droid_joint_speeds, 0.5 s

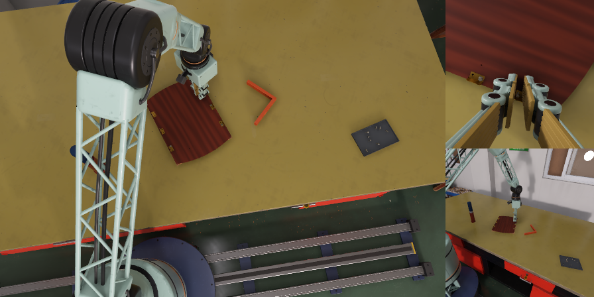R joints 24 41 108 1 32 31, 708 -297 41, 0 0 -100, 82 58 0, 11. Torso joints 25. Base. Camera 107 -308 1235, 30 -3 -95, -14 -99 -1

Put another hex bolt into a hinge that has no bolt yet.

[0.00, -0.01, 0.00, 0.00, 0.01, 0.00, 0.94, 0.000, 0.000, 0.000, 0.000]
